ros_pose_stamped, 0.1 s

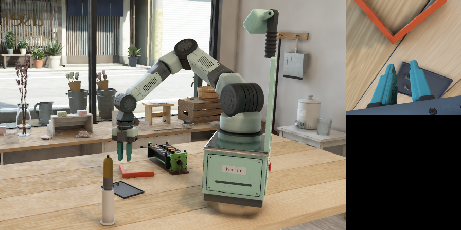R 460 -105 98, -1 0 -100, -100 -1 1, 24. Camera -153 1513 623, 25 -95 -20, -97 -26 3
pose: {position: {x: 0.4599, y: -0.1054, z: 0.0978}, orientation: {x: 0.711, y: -0.703, z: -0.002, w: 0.002}}
gripper: {position: 0.0241}

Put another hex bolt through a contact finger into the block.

pose: {position: {x: 0.4665, y: -0.0854, z: 0.0828}, orientation: {x: 0.794, y: -0.608, z: -0.002, w: 0.002}}
